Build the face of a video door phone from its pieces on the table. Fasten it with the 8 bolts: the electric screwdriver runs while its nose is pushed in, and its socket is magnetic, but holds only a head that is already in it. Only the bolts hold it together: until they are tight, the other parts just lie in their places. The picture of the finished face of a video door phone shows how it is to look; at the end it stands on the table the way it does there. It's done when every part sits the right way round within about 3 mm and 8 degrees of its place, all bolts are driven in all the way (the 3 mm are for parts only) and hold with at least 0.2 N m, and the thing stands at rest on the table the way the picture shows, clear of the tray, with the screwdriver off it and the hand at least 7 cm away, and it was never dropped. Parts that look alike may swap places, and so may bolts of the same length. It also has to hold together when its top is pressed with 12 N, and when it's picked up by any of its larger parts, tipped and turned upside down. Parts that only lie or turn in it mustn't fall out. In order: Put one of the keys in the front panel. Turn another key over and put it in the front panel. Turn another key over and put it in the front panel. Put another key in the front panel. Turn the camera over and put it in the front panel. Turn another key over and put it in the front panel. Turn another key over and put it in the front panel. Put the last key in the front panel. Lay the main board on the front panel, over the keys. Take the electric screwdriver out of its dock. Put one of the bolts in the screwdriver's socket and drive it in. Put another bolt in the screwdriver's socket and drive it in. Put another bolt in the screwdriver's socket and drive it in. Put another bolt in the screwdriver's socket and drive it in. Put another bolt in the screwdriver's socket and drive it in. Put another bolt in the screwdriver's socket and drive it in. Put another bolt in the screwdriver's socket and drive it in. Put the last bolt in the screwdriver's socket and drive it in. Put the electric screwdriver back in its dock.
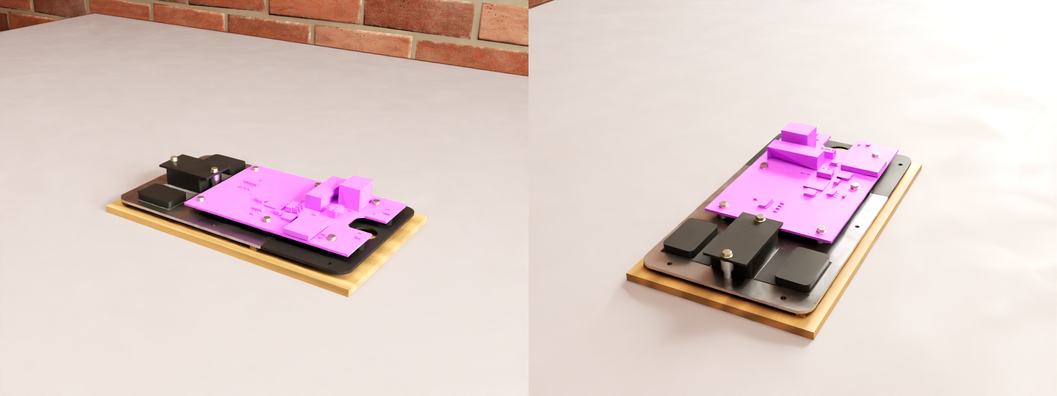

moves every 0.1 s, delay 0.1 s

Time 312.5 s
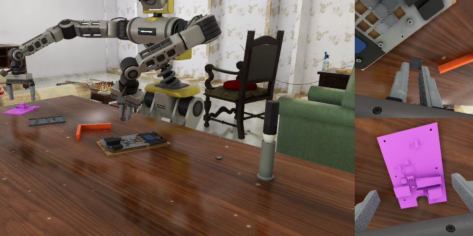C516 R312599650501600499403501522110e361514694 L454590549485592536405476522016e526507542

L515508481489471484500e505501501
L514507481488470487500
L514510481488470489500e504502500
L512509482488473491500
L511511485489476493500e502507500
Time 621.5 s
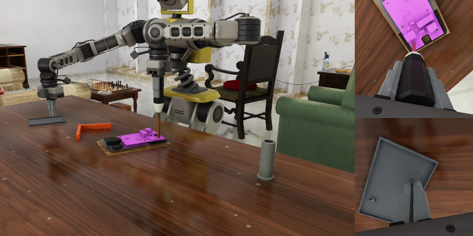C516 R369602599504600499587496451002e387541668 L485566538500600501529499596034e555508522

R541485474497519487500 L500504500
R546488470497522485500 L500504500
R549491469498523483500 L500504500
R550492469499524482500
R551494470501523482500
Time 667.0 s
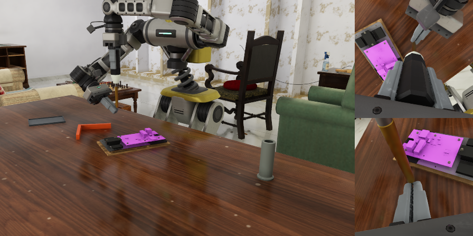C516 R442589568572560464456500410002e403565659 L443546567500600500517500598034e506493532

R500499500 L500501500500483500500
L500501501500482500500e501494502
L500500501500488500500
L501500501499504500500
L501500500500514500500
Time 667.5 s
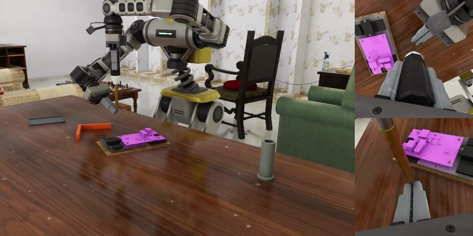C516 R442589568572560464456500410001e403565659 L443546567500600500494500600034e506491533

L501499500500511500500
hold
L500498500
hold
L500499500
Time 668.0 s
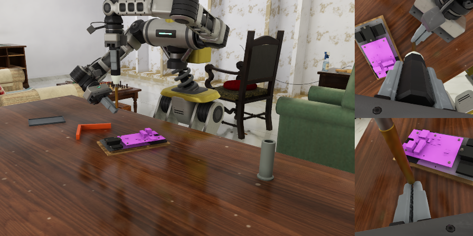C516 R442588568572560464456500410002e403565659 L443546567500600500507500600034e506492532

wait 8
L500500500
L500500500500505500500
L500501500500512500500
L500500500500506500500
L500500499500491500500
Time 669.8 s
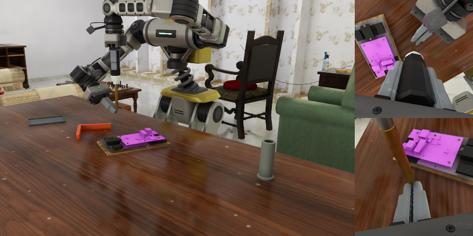C516 R442589568572560464456500410002e403565659 L443546567500600500503500600034e506492532

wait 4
L500499500500499500500
hold
hold
hold
L500500500500496500500
L500500500500487500500
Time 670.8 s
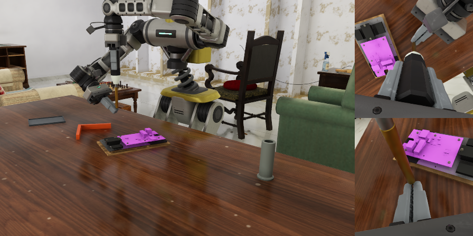C516 R442589568572560464456500410002e403565659 L443546567500600500501500600034e506492532

L500500500500480500500
L500500500500477500500
L500500500499477500500
L500499500499477500500
L500499500500477500500
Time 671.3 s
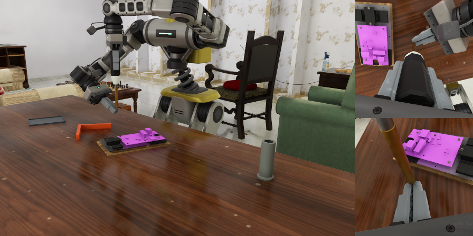C516 R442589568572560464455500410002e403565659 L443547567500600500465500594034e506491533

L500500500500476500500
L500500500500476500500
L500500500499477500500
L501499500499477500500
L501500500500476500500
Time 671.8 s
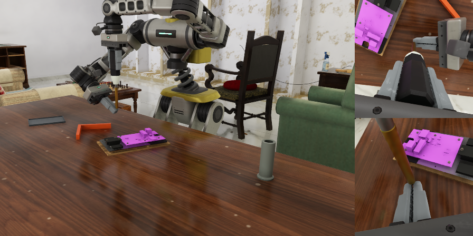C516 R442589568572560464456500410002e403565659 L443546567500600500426500567034e506488534

L501500500500477500500e501493503
L500500500500478500500
L500500501
L500500500500505500500
L500500500500513500500
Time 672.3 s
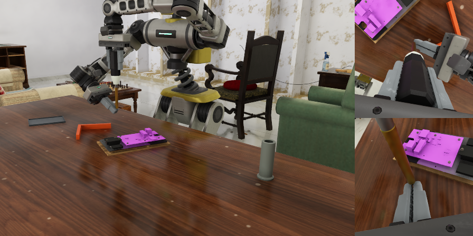C516 R442589568572560464456500410002e402565659 L443547567500600500412500548034e507486534

hold
R500499501499500499500 L500499500
L500499500500501500500
R500499500
hold
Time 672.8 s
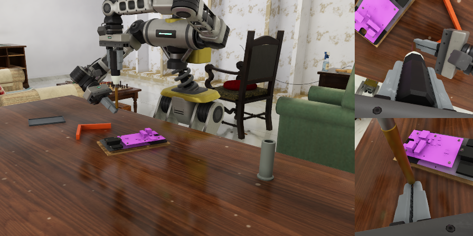C516 R442589568572559464455500410001e403565659 L443547567500600501416500554034e507487534

hold
hold
hold
hold
hold
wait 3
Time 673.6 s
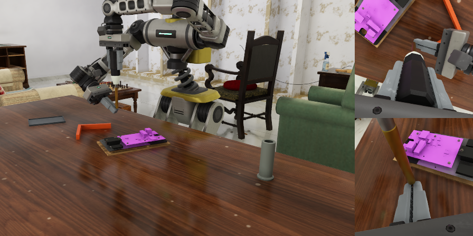C516 R442588568572559464455500410001e403565659 L443547567500600501416500554034e507487534

hold
hold
hold
hold
R501501500501500500509
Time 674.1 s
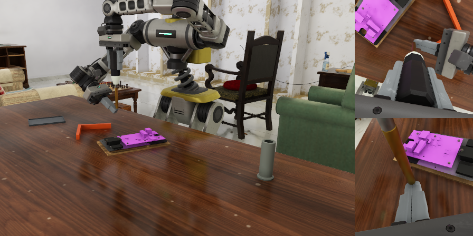C516 R442588568572559464455500410000e403565659 L443547567500600501416500554034e507487534

hold
hold
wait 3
R499499501
R498498501 L500497500
R496497501 L501496499
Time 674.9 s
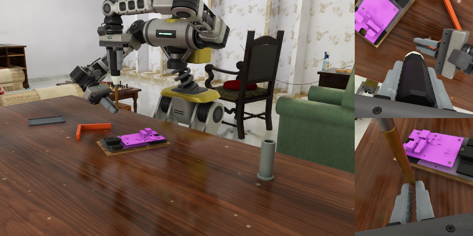C516 R442588568572559464456500410008e402565659 L443547567500600500416500554034e507487534

R494495502 L503495498
R492494504 L506495496
R492493505 L512498490
R492493504 L518503484
R494494503 L526511477
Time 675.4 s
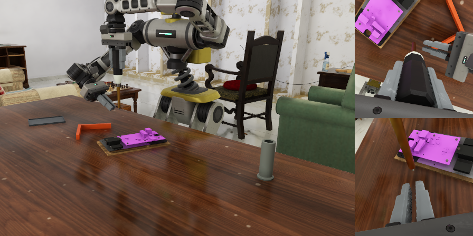C516 R438585570572559464456500410008e401563660 L448546563500600500416500554034e513487531

R495496502 L530517473
L531519473
L528519476
L522520482
L515520487e515507495
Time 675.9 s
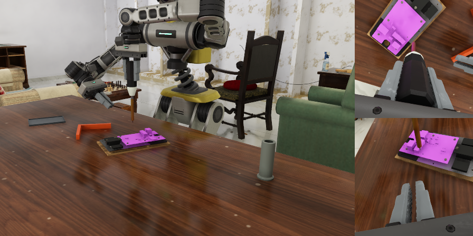C516 R437584570572559464455500410008e400562661 L461555551500600501416500554034e527492525

L508517493
L503513497
L501509499
L500505499
hold
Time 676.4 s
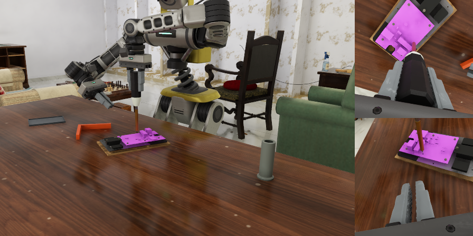C516 R437584570572559464455500410008e400562661 L464563548500600501416500554034e531496523

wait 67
L500499501
L500500501
L500502501
L500503500
L500502500
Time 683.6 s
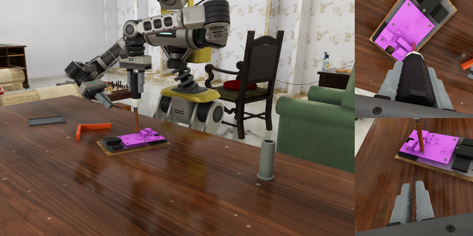C516 R437584570572559464456500410008e400562661 L464565548500600501416500554034e531497523

hold
L500500500
hold
hold
hold
L500498500
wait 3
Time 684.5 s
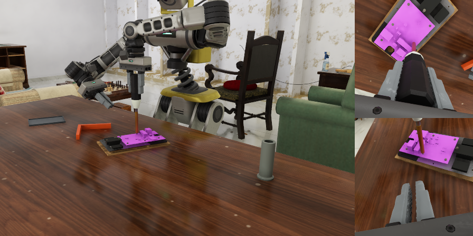C516 R437584570572559464456500410008e400562661 L464565548500600501416500554034e531497523

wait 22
R501500499
R504502495499500500500 L500499500
R508505489499500499503 L500500500
R513510481499500497503 L500501500
R517514473498500496497 L500502500
R522517466498500496500 L500502500
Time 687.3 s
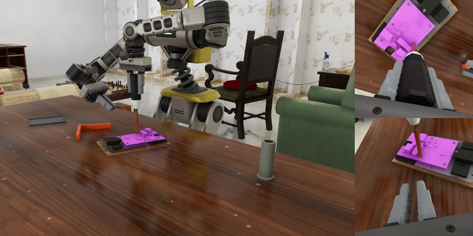C516 R441587564574557464456500410011e404565654 L464566548500600501416500554034e530497523

R524519463498500496495 L500502500499500500500
R523520466498500496500 L500503500
R520520472498500497500 L500504500
R516518480 L500504500
R513516487499501499500 L500504500
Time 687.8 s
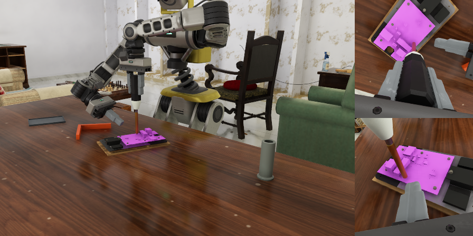C516 R451596548578551462456500410000e413568641 L464566548500600500416500554034e530497523

R508513493 L500504500
R505511497 L500504500
R502508499
R501506499
hold
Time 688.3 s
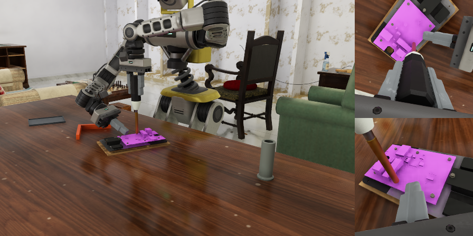C516 R456603544578549461455500410000e417569637 L464567548501600500416500554034e530497523

R499503500
L500504500
hold
L500504499
L501504499
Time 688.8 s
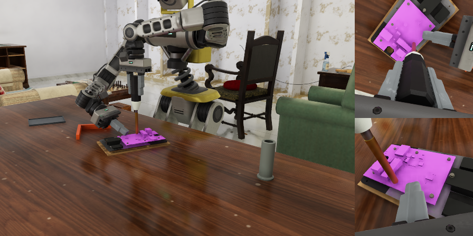C516 R456603544578549461455500411000e417569637 L464567548500600500416501554034e530498523

hold
L500504499
hold
hold
L500504500
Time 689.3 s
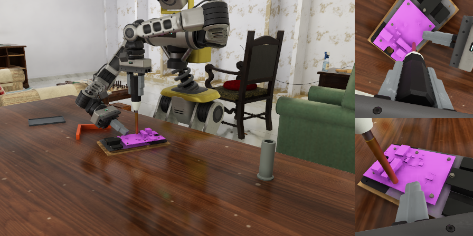C516 R456603544578549461455500411000e417569637 L464567548500600500416500554034e530498523

L501504500
L501504499
hold
L500505499
hold
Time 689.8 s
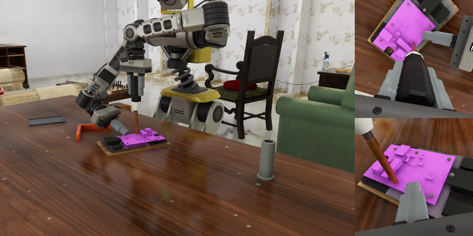C516 R456603544578549461455500411000e417569637 L464567548500600500416500554034e530498523

hold
hold
hold
hold
hold
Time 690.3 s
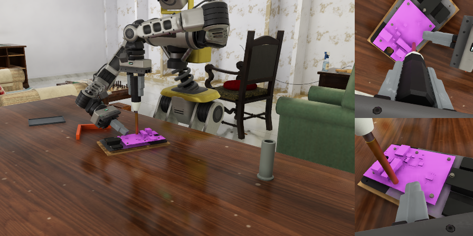C516 R456603544578549461455500411000e417569637 L464567548500600500416500554034e530498523

hold
hold
hold
hold
hold
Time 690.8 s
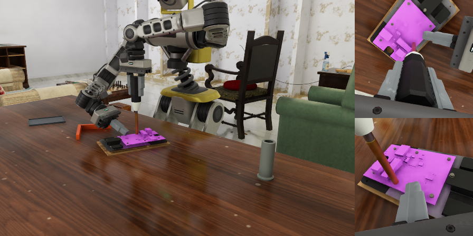C516 R456603544578549461455500411000e417569637 L464567548500600500416500554034e530498523

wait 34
L500503499
L500501499
L500497499
L501492499
R498501501 L504486497
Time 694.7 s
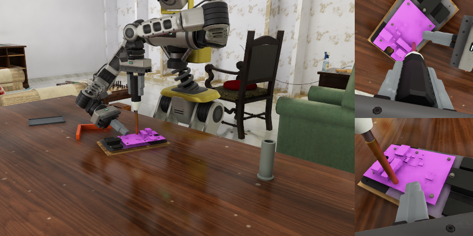C516 R456603544578549461455500411000e417570637 L464567548500600500416500554034e530498523

R497498503 L508479494
R492492506502500502500 L516478489
R486487511505499505514 L523478483
R479485518509499509508 L530479477
R473484525512500512504e476485511 L535483474
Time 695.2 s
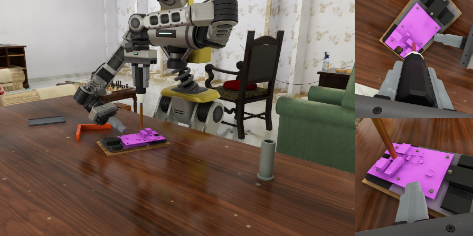C516 R451599547576555464456502410014e411566640 L472556542500600500416500554034e543495523

R465484532516501516500 L539485471
R460485537519501520512 L542484470e546504508
R459486540519503524500 L542484469
R460487541518505526507 L542486470
R459486540515506526500 L541487469
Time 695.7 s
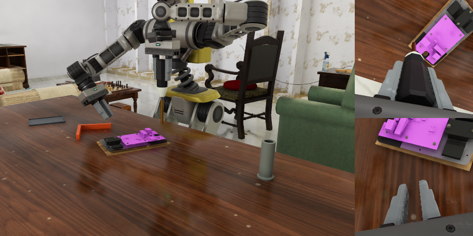C516 R432591566550585483450513415025e397553647 L493548526500600500416500554034e567499527

R458485539513507526504 L541488468
R462486535510507525500 L541489469
R468487529508506522500 L542490470
R477490521505504516500 L542490469
R485493513503503510500 L542491468
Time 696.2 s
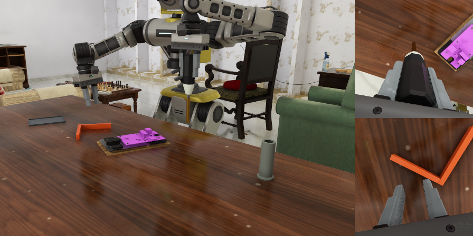C516 R413584584508600498436503423029e389543654 L515543510500600500416500554034e583506534

R492496507502502506500 L542492468
R497498503501500502504 L541494468
L541494468
R500500500500500500497 L542494469
R500501500 L542494469
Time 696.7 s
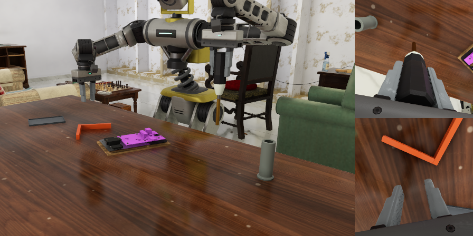C516 R410583586501600500434500425033e389541654 L537540493500600500416499554034e589510538

L541495468
L539496468
L538498469
R500500500 L534500473
L528501478e495493497
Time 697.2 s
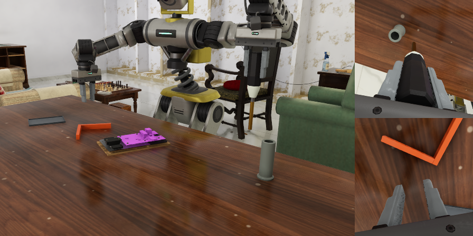C516 R410583586500600500434500425030e389541654 L557538478499600500416499554034e589509538

L519502485
L511502491
L505502496
hold
hold
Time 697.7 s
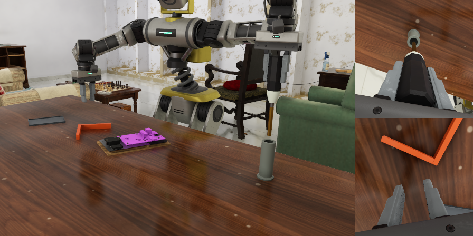C516 R410583586500600500434500425030e389541654 L567540471500600500416500554034e588508537

hold
hold
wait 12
L500501500
L500506500
L501514501
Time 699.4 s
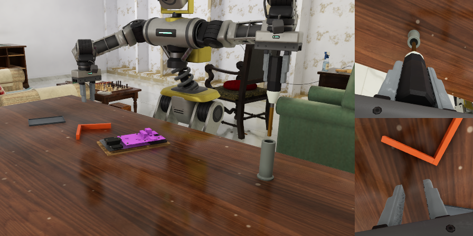C516 R410583586500600500434500425030e389541654 L566541471500600500416500554034e588508537

L501521502
L501526501
L500528500
L500529500
L499530499
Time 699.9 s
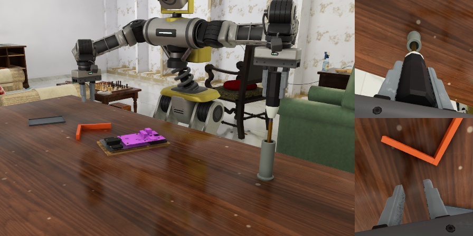C516 R410583586500600500434500425030e389541654 L567554471500600500416500554034e590511539

L499527499
L499522500
L500516500
L500512500
L501509501
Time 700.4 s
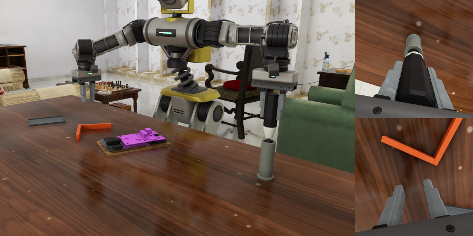C516 R410583586500600500434500425030e389541654 L566567471500600500416500554034e591513539

L501506501
L500504501
L499502500
hold
hold
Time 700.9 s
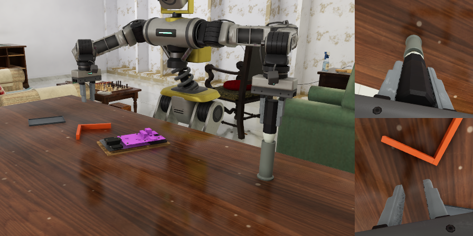C516 R410583586500600500434500425030e389541654 L566570471500600500416500554034e591513539

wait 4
L500500500500500500520
hold
hold
hold
L500498501
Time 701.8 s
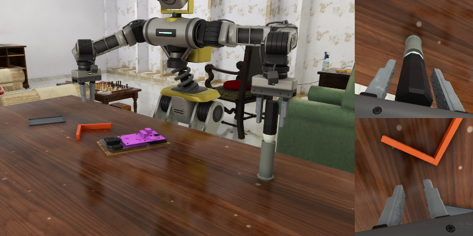C516 R410583586500600500434500425030e389541654 L566570471500600500416500554054e591513539

L500495501
L501489500
L501482500
L500474500
L499468500
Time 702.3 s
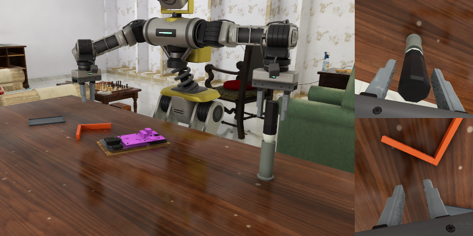C516 R410583586500600500434500425030e389541654 L567562471500600500416500554054e591513539

L499466500
L500470500
L500476500
L500484501
L500491501
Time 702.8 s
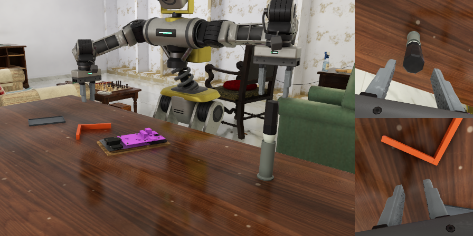C516 R410583586500600500434500425030e389541654 L566548472500600500416500554054e589510538

hold
L500499500
hold
hold
hold
